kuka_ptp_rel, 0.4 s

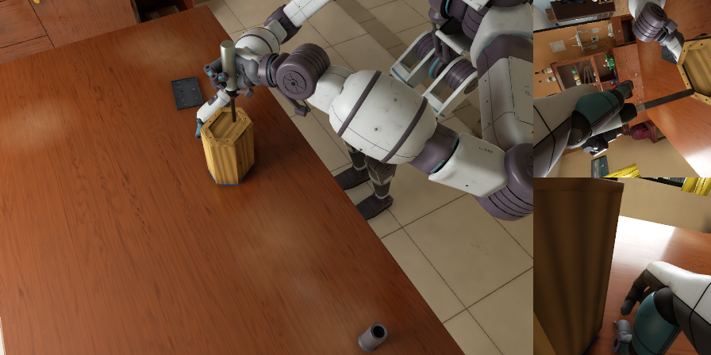R joints 55 30 -38 112 19 -76 65, 729 -74 9, 7 34 -94, 97 -23 -1, 2, tips 24 42 133, 27 74 136, 8 55 93. L joints 110 56 -72 114 -97 32 110, 791 78 399, 89 -24 -39, 27 96 3, 0, tips 83 -118 97, 31 -51 97, 8 -43 81. Torso joints 414. Base. Camera 962 710 1008, -26 -49 -83, -89 46 1

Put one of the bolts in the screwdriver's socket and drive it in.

R: PTP_REL {A1 -0.58, A2 -0.65, A3 -0.53, A4 -0.37, A5 -1.15, A6 0.49, A7 0.34}
R: GRIP(1.8)
